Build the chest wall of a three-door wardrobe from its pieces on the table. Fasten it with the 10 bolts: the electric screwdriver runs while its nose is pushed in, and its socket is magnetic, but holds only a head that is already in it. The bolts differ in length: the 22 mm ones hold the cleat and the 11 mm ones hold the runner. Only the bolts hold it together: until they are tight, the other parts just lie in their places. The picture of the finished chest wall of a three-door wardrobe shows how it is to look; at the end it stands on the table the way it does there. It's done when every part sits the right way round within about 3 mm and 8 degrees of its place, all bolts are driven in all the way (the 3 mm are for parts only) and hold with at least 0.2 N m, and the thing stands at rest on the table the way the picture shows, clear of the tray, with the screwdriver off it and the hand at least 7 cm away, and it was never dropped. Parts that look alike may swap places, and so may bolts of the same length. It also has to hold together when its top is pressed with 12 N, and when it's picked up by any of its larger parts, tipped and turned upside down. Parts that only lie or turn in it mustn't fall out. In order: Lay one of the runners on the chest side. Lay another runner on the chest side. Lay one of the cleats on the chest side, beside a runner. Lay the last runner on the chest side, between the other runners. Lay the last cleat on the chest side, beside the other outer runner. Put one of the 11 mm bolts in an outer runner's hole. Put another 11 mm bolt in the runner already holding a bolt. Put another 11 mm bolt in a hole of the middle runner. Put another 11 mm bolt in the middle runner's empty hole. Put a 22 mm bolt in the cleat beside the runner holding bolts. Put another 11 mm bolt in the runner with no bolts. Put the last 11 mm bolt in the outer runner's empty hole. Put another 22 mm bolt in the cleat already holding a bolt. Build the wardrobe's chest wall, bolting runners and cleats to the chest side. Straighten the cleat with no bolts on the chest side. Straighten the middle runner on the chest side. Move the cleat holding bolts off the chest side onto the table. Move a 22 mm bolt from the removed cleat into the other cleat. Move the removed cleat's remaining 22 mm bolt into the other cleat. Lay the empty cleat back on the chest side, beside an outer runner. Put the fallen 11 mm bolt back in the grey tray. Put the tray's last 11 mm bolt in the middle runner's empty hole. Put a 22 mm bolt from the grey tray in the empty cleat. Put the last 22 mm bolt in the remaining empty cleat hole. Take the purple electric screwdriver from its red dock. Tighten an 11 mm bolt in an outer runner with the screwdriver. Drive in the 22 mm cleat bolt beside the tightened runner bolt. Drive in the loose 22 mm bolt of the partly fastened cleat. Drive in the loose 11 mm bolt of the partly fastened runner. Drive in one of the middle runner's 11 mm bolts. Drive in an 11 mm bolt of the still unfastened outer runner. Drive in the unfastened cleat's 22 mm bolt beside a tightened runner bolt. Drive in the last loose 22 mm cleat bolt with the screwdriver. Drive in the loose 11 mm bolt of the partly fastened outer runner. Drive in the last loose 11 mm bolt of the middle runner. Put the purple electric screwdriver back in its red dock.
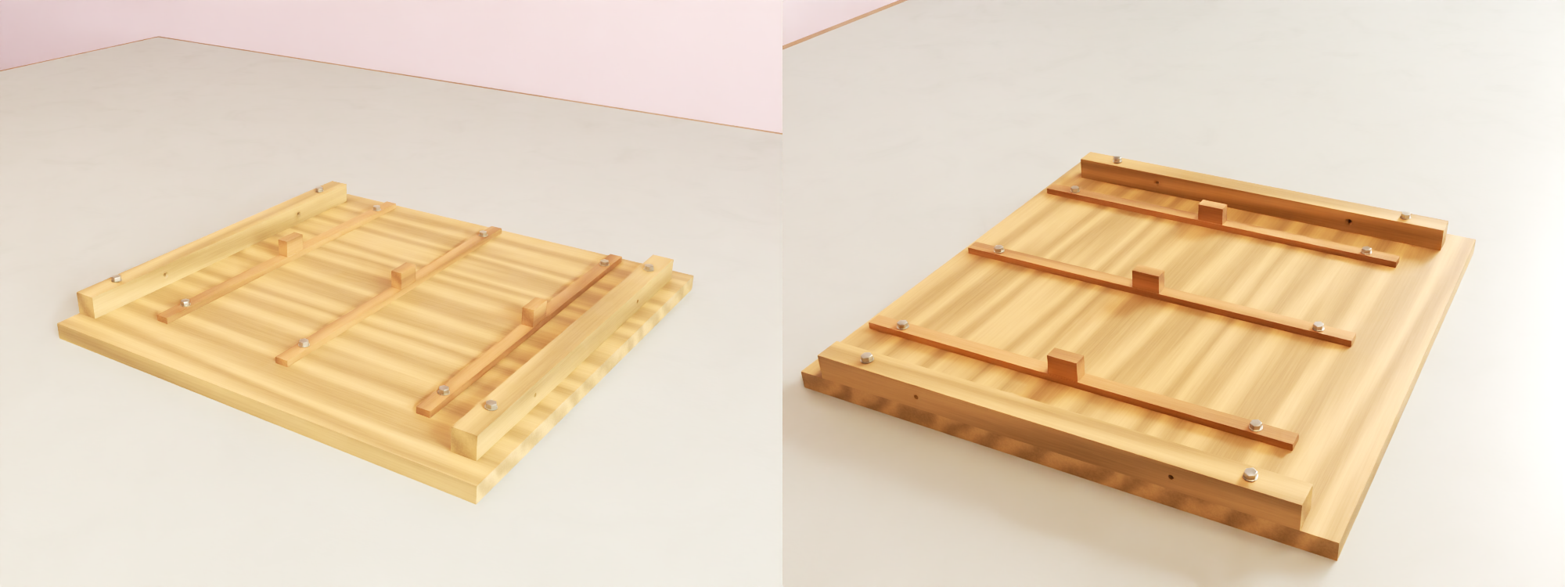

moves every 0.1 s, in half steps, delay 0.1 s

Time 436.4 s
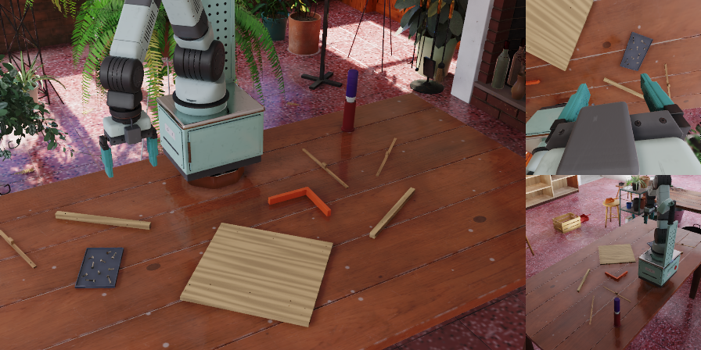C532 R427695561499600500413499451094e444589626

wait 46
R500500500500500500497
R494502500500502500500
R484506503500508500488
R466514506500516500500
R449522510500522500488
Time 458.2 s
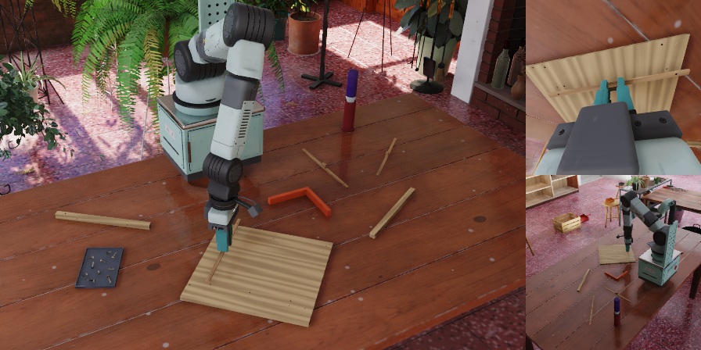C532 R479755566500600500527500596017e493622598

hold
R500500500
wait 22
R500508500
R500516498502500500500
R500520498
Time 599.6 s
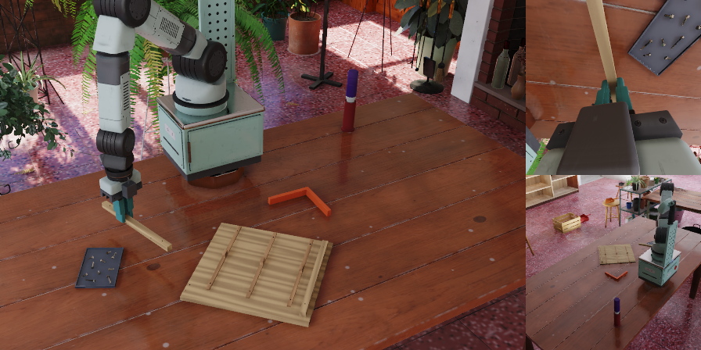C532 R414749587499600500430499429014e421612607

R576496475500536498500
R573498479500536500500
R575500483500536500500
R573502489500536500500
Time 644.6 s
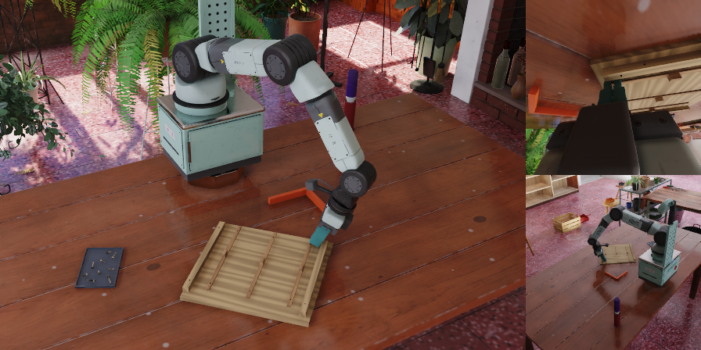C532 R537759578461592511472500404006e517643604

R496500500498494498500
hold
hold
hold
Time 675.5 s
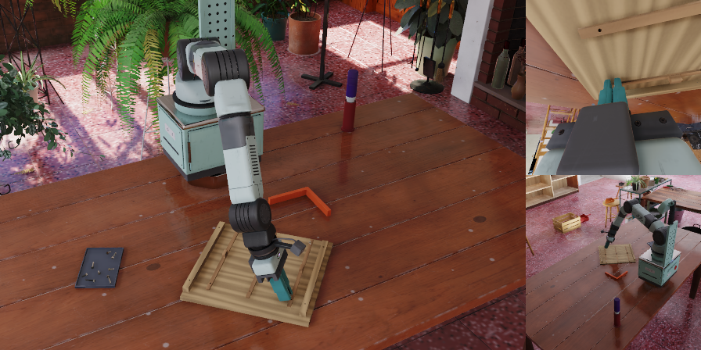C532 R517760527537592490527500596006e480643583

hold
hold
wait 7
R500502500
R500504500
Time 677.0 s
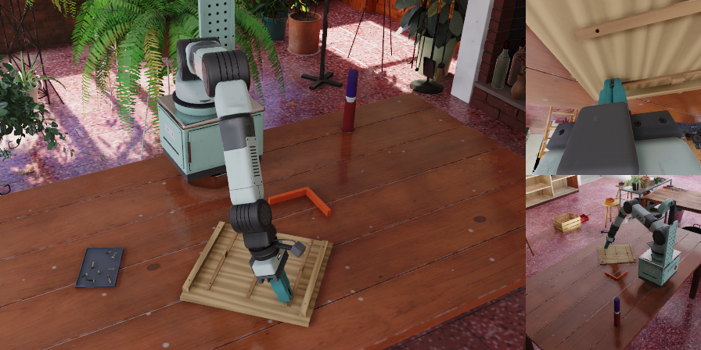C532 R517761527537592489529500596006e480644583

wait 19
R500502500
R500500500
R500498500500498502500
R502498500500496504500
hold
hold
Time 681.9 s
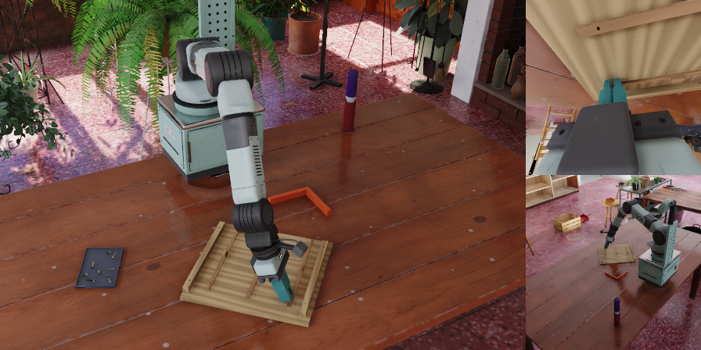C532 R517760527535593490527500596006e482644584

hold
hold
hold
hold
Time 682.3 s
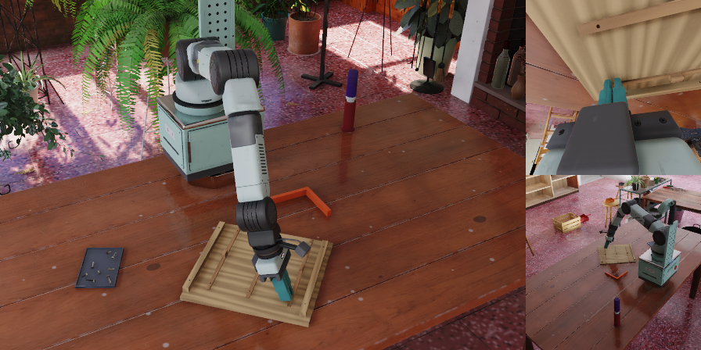C532 R517760527532594491528500596006e485643585

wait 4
R498500500500498496500
R498500500497496492500
hold
hold
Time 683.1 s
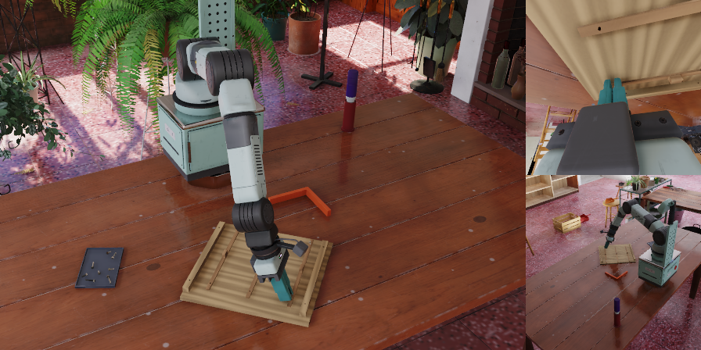C532 R517760527535593490526500596006e482643584

hold
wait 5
R500502500
R500504500
R500504500
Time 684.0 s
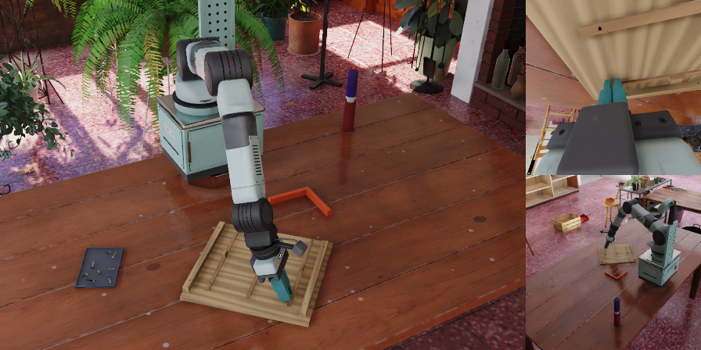C532 R517760527535593490526500597006e482643584

R500504500
R500504500
R500504500
hold
hold
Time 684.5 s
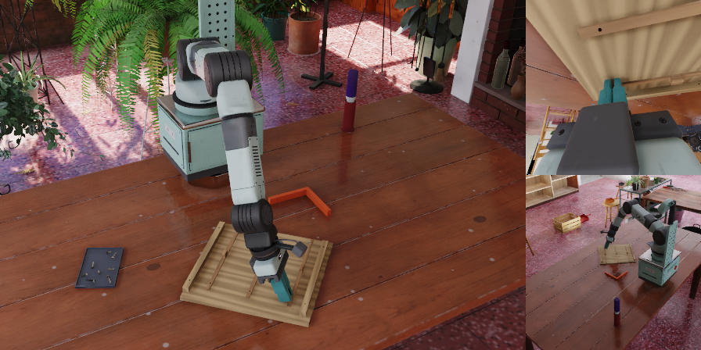C532 R517761527535593490526500597006e481644583

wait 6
Re512504503
hold
hold
hold
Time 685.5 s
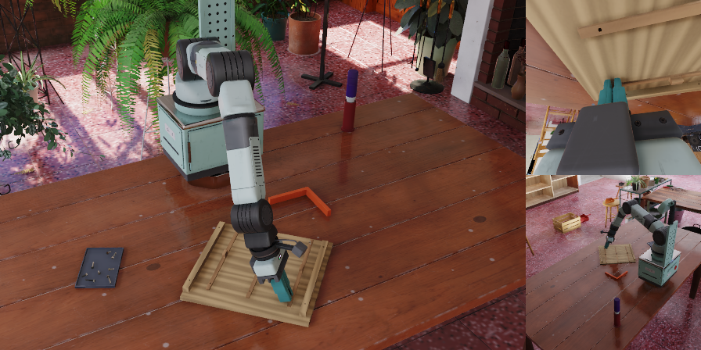C532 R517761527536593490526500597006e483644584

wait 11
R500502500
R500500500
R500498500
R502498498500502500500
hold
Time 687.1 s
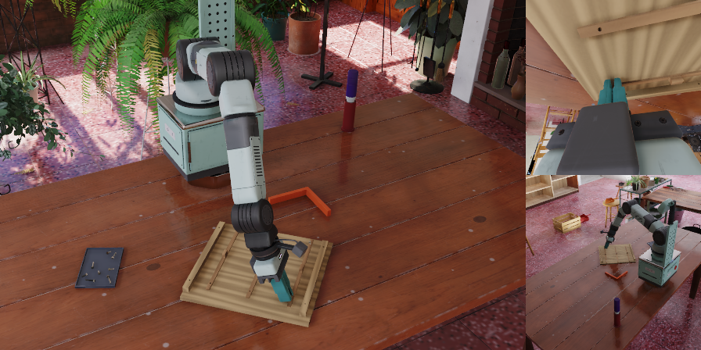C532 R517760527535593490526500596006e483644584

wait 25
R498500502
R498498502500502496500
R498496502
hold
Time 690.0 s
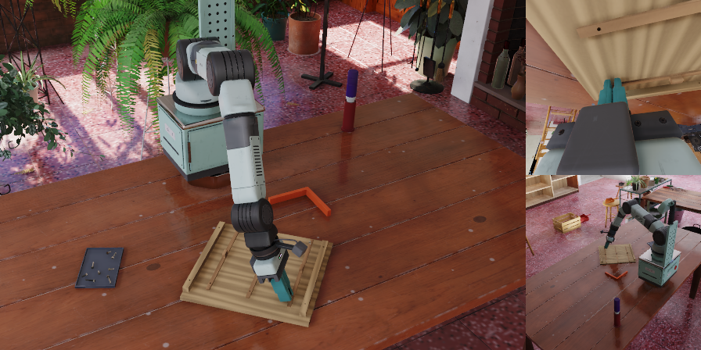C532 R517760527536593489527500596006e482644584

hold
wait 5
R500500500500502500500
R502500500500506502500
R502498500500510502500
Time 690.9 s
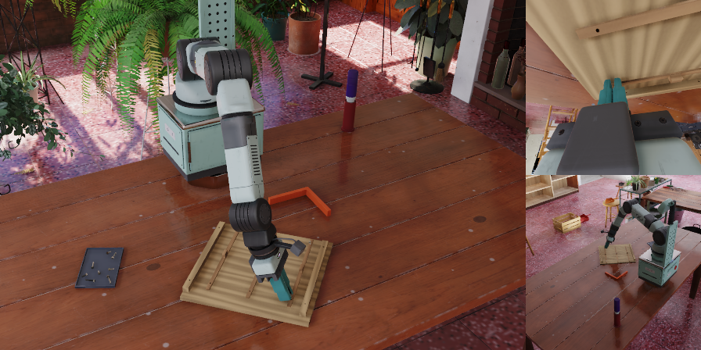C532 R517760527537592489529500596006e482643584

hold
hold
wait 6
R500502500
R500504500
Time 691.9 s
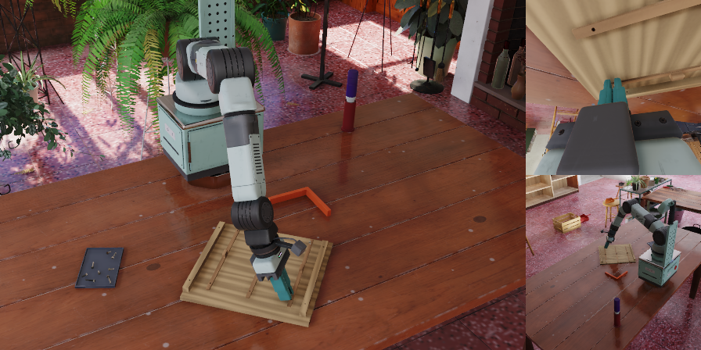C532 R517760527535593488532500595006e483642584

R500504500
R500504500
R500504500
R500504500
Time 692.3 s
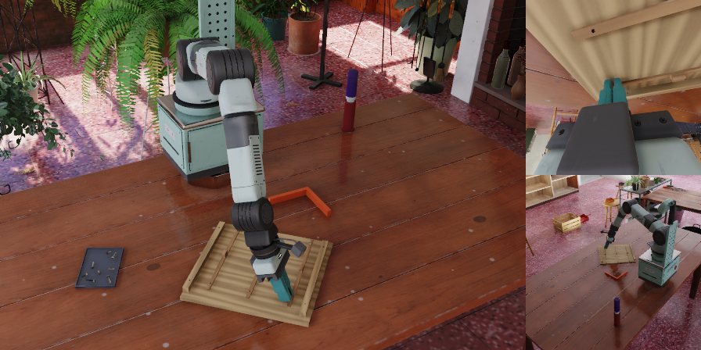C532 R517761527535593488532500595006e483643584

R500504500
hold
hold
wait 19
R500502500
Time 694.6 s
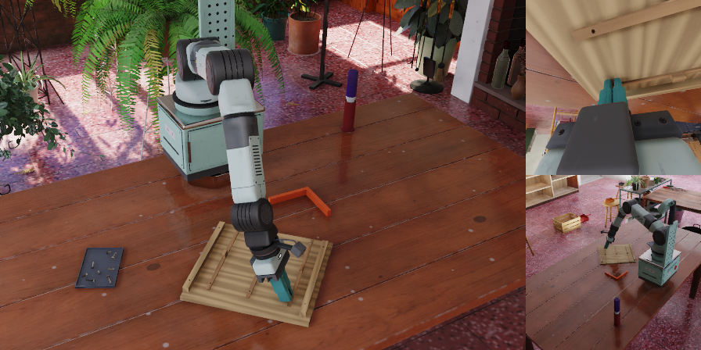C532 R517761527536593488532500595006e482643584

R500498500
R498498500500492502500
R498498498500488502500
R498500498
R500500500500496500500
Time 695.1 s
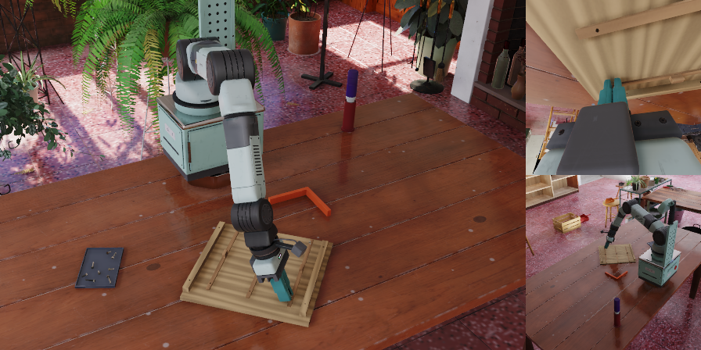C532 R517760527535593489528500596006e483643584

hold
hold
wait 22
R500502500
R500504500
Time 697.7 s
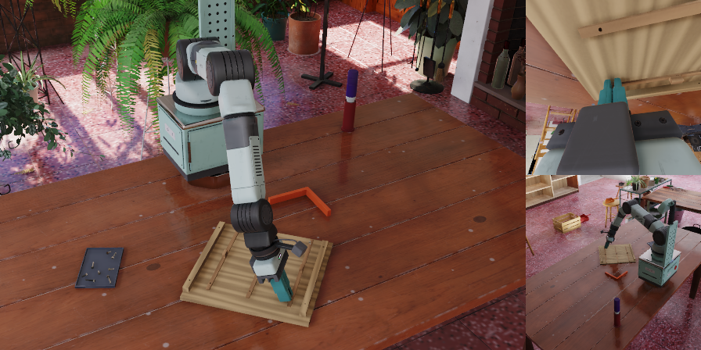C532 R517760527535593490527500596006e483644584

R500504500
R500504500
hold
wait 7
Re512504503
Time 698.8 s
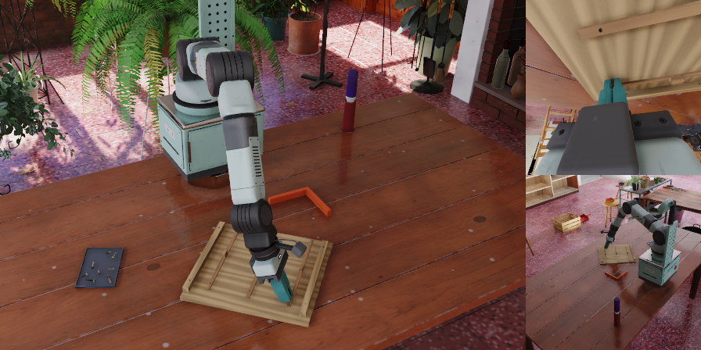C532 R517761527536593490526500596006e482644584

hold
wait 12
R500502500
R500500500
R500498502
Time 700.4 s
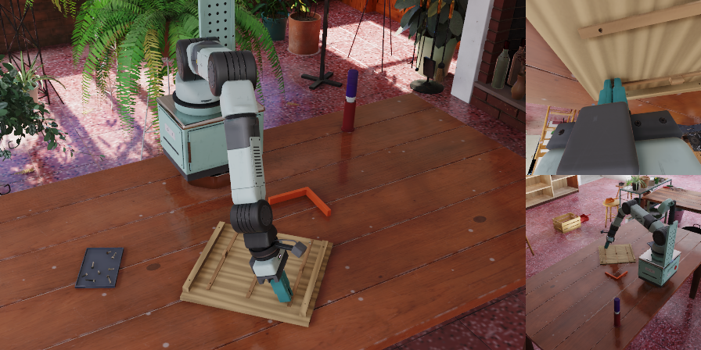C532 R517761527536593490526500596006e484644584

R500498504
hold
R500500502
hold
hold
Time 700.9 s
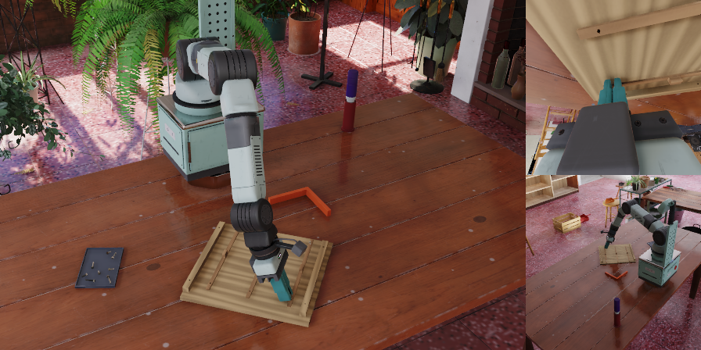C532 R517760527535593490527500596006e484643584

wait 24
R500498500500498500500
R500496498500494498500
R500496498500494496500
hold
hold
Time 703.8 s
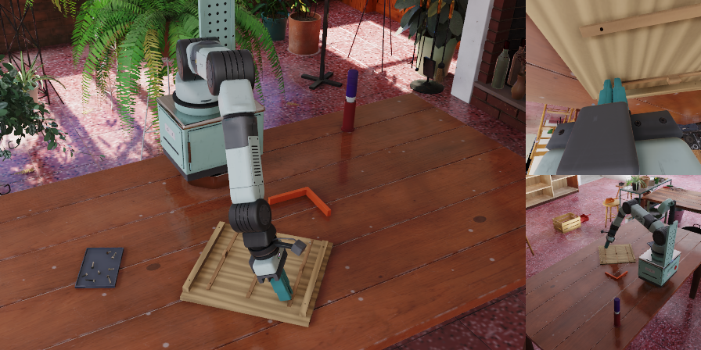C532 R517760527537592491523500597006e483644584

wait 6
R500502500
R500504500
R500504500
R500504500
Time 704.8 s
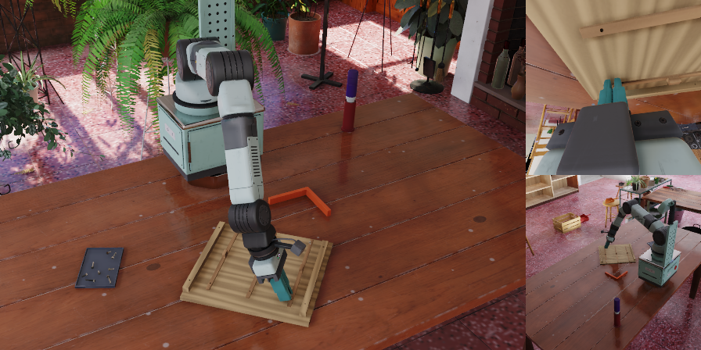C532 R517760527537592491524500597006e482644584

R500504500
R500504500
hold
R500504500
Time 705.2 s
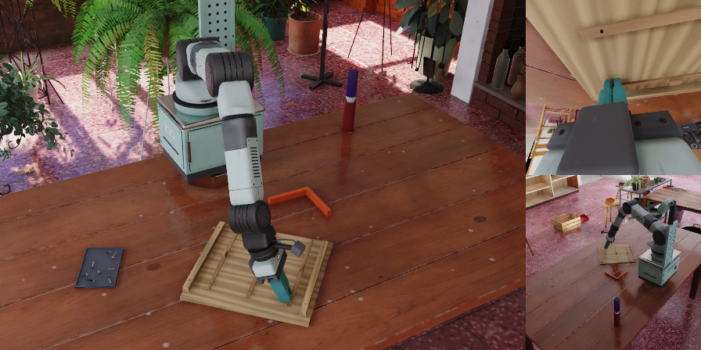C532 R517761527538592491523500597006e482644583

hold
hold
hold
hold
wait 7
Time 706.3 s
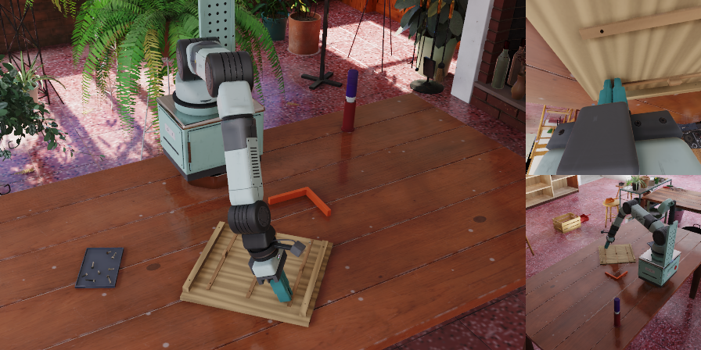C532 R517761527538592491524500597006e482644583

hold
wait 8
R500502500
R498498500
R498498500500502502500
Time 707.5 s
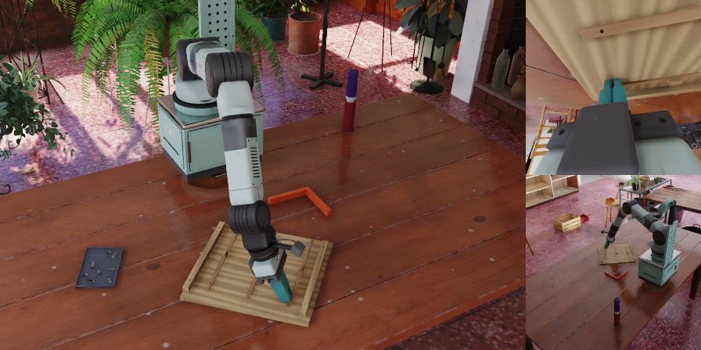C532 R517761527538592491524500597006e482644583

R498498500500506504500
R500498500500508504500
R500498500500504502500
hold
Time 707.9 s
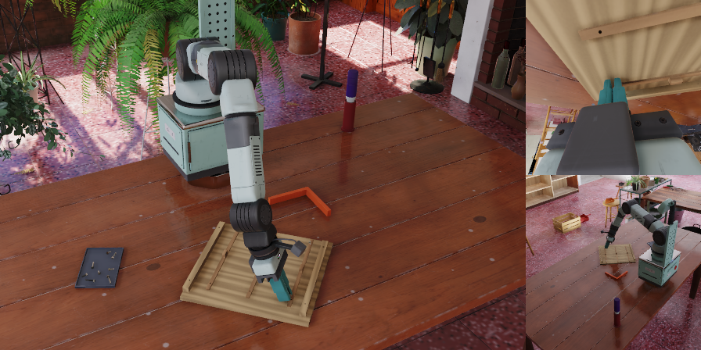C532 R517760527535593490527500596006e484643584

hold
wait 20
R500500500500502502500
R502498500502506504500
R502496500502508504500
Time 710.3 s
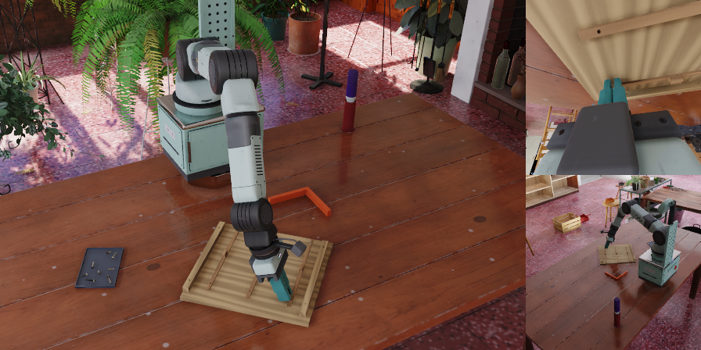C532 R517760527534593490528500596006e484643584

hold
hold
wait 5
R500502500
hold
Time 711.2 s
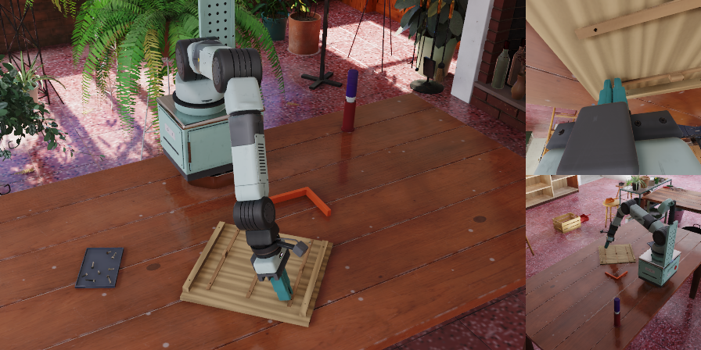C532 R517760527533594489531500595006e486643585

R500504500
R500504500
R500504500
R500504500
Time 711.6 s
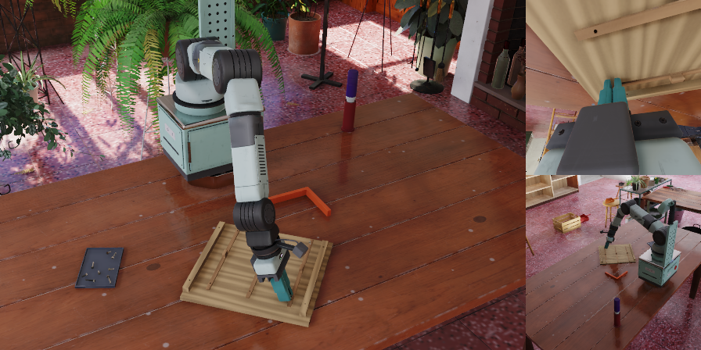C532 R517761527533594489531500595006e486643585

R500504500
hold
hold
hold
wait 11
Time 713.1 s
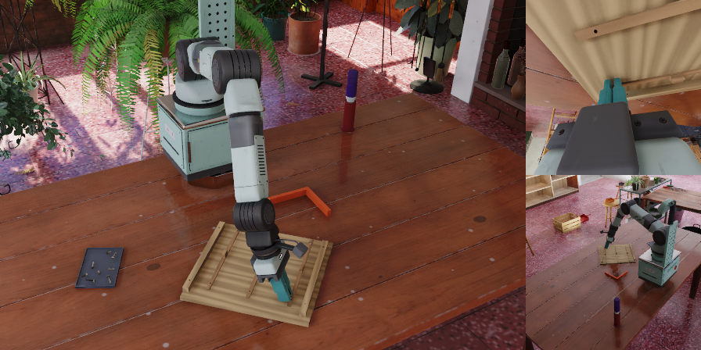C532 R517761527533594489531500595006e486644585

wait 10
R500502498
R500500498500498500500
R502498498498494498500
R504498498498492496500
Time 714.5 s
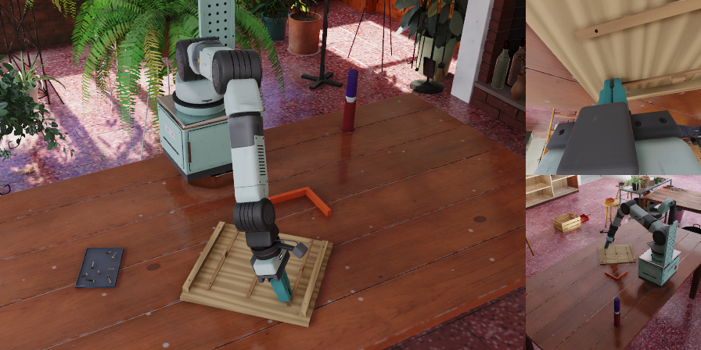C532 R517761527533594490530500595006e486644585

hold
hold
hold
hold
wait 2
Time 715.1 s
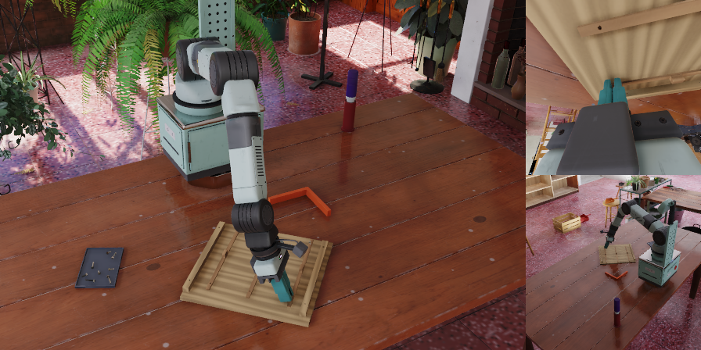C532 R517760527535593490527500596006e485644584

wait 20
R500498500
R500498502500502500500
R500498502500504500500
hold
hold
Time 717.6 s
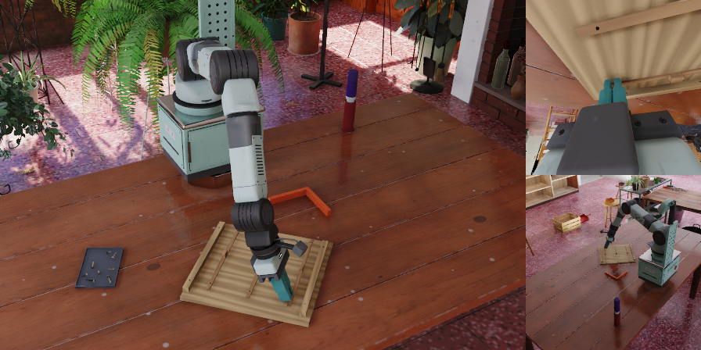C532 R517760527535593489529500596006e485643585

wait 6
R500502500
R500504500
R500504500
R500504500
R500504500
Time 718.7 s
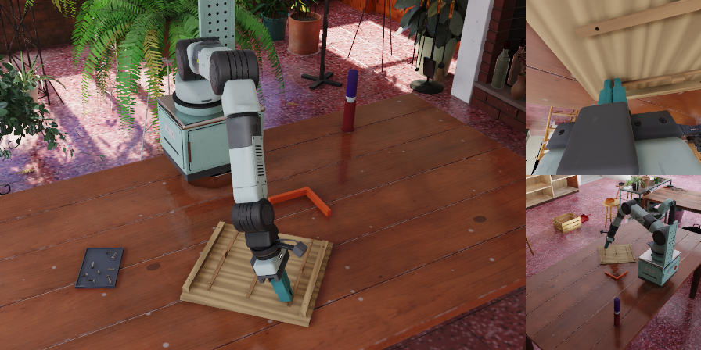C532 R517761527535593489529500596006e485644584

R500504500
hold
hold
hold
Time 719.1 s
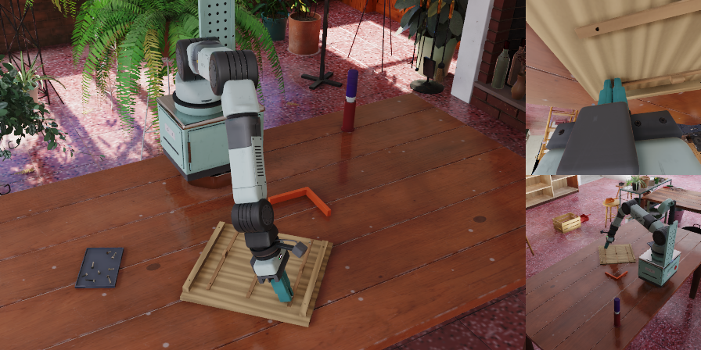C532 R517761527535593489529500596006e485644584

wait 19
R500502500
R498500500
R500500500500498500500
R500498502500496500500
hold
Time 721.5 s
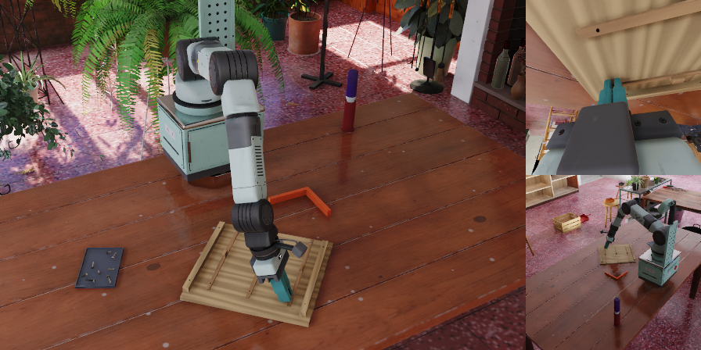C532 R517761527535593489528500596006e484644584

hold
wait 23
R502500500500498500500
R502498500500496502500
hold
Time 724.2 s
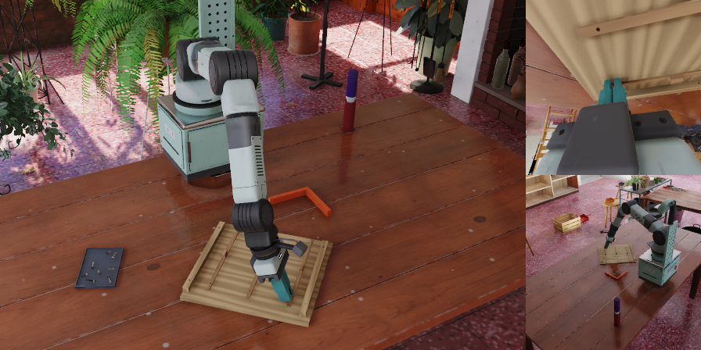C532 R517760527535593490527500596006e484644584

R500498500502498502500
hold
hold
hold
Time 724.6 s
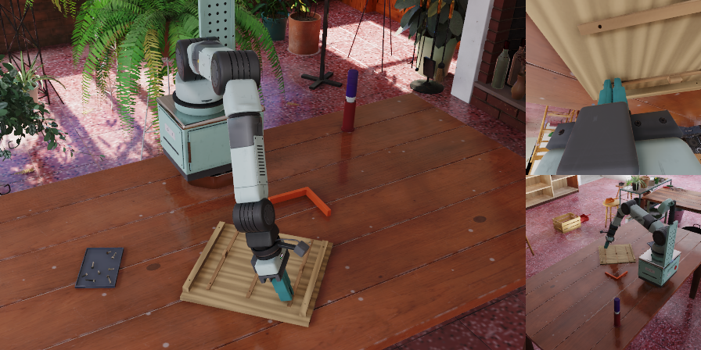C532 R518760527534594492525500597006e486644585

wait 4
R500502500
R500504500
R500504500
R500504500
R500504500
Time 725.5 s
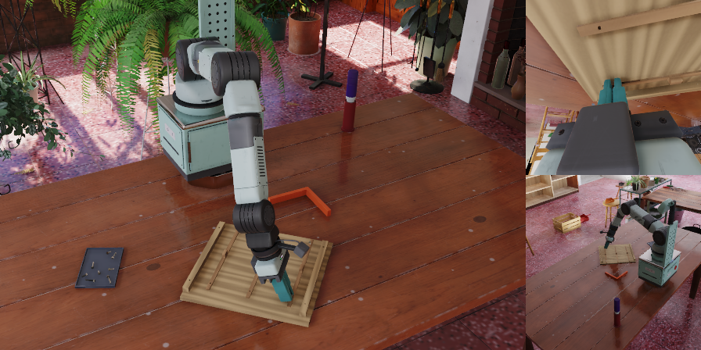C532 R518761527534594492525500597006e486644585

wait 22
R500502500
R500500500
R500498498498502500500
R498498496498504498500
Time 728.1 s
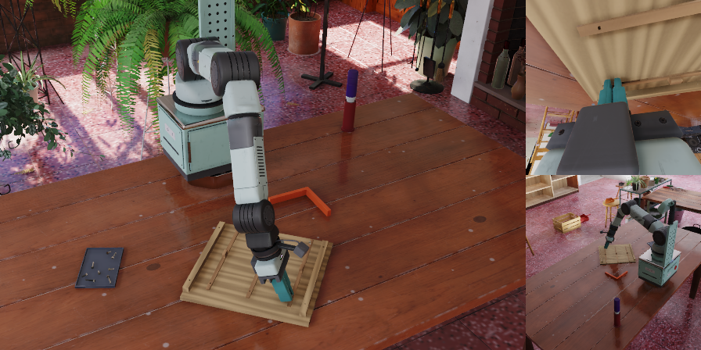C532 R518761527534594492525500597006e485644584

hold
R498500498500502498500
R500500500
hold
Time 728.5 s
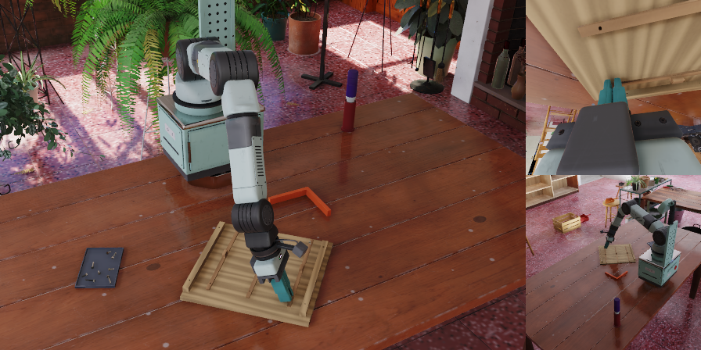C532 R517760527535593490527500596006e485644584

hold
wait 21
R500502500
hold
R500504500
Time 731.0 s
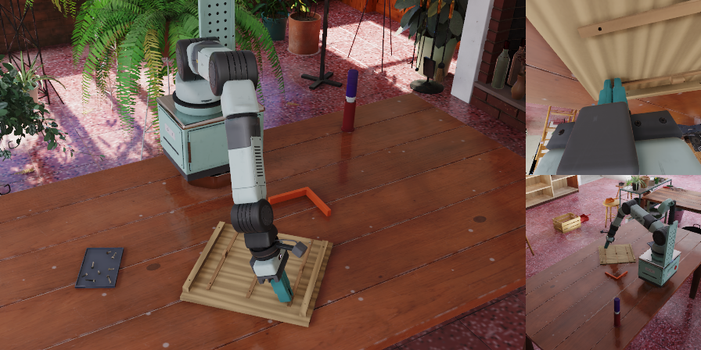C532 R517761527535593490527500596006e484644584

R500504500
R500506500
R500504500
hold
hold
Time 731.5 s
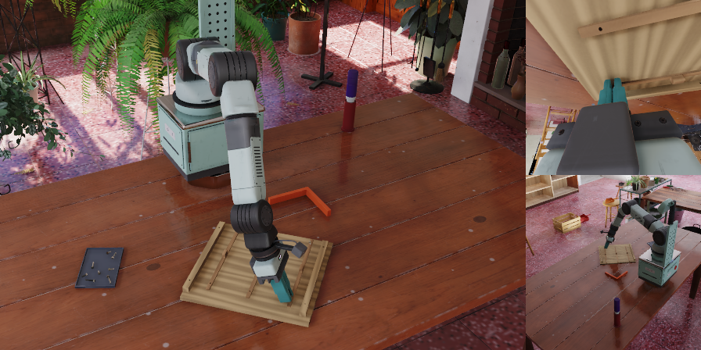C532 R517761526536593490527500596006e484644584

hold
hold
hold
hold
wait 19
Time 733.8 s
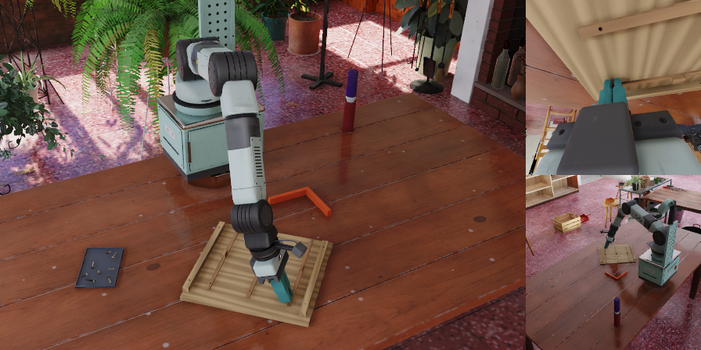C532 R517761526536593490527500596006e484644584

hold
hold
hold
hold
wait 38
